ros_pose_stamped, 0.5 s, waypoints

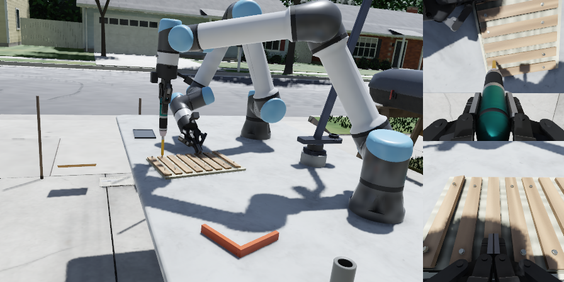R 450 -119 37, -15 84 -52, 98 18 0, 0. L 598 -84 206, 4 0 -100, 0 100 0, 29. Camera 846 1185 443, -31 -91 -26, -95 31 7
right_pose: {position: {x: 0.4500, y: -0.1190, z: 0.0368}, orientation: {x: -0.560, y: -0.669, z: -0.315, w: 0.375}}
right_gripper: {position: 0.0000}
left_pose: {position: {x: 0.5976, y: -0.0838, z: 0.2061}, orientation: {x: 0.000, y: 1.000, z: -0.002, w: 0.018}}
left_gripper: {position: 0.0295}

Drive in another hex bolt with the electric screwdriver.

right_pose: {position: {x: 0.4490, y: -0.1189, z: 0.0309}, orientation: {x: -0.562, y: -0.671, z: -0.309, w: 0.372}}
left_pose: {position: {x: 0.5980, y: -0.0844, z: 0.1951}, orientation: {x: 0.000, y: 1.000, z: -0.003, w: 0.018}}
left_gripper: {position: 0.0198}
